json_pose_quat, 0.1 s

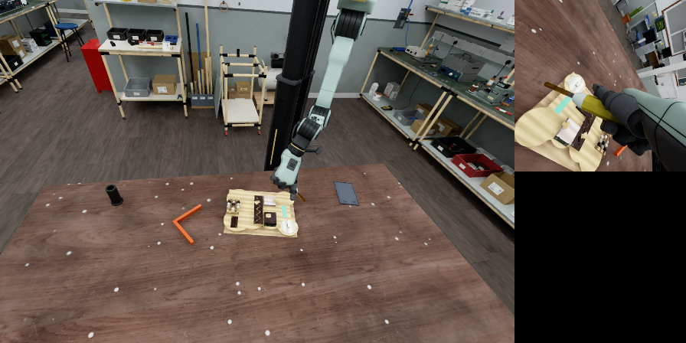R 139 -590 906, -49 -1 -87, 42 -88 -23, 0, tips 80 114 95, 28 41 84, 7 39 70, -16 37 60. Base. Camera 407 -1215 1592, -37 64 -68, 82 57 9
{"arm": {"position": [0.139, -0.590, 0.906], "rotation": [0.060, -0.938, -0.240, 0.244], "gripper": 0.000, "thumb": [0.080, 0.114, 0.095], "index": [0.028, 0.041, 0.084], "middle": [0.007, 0.039, 0.070], "ring": [-0.016, 0.037, 0.060]}, "base": [0.000, 0.000, 0.000]}

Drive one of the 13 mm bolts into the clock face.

{"arm": {"position": [0.159, -0.547, 0.887], "rotation": [0.099, -0.950, -0.227, 0.188], "thumb": [0.079, 0.114, 0.096], "index": [0.028, 0.041, 0.082], "middle": [0.006, 0.042, 0.068], "ring": [-0.016, 0.042, 0.058]}}
